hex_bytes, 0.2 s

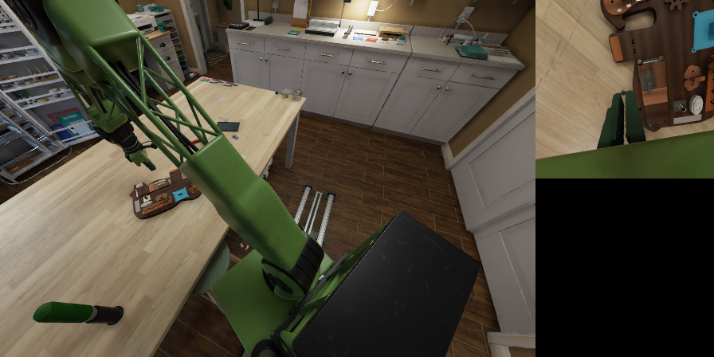R -540 642 572, 10 99 5, 54 -1 -84, 6. Base. Camera 710, 0 78 63, 100 0 0

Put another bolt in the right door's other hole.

800800800800800800FFE6CFA5F82E
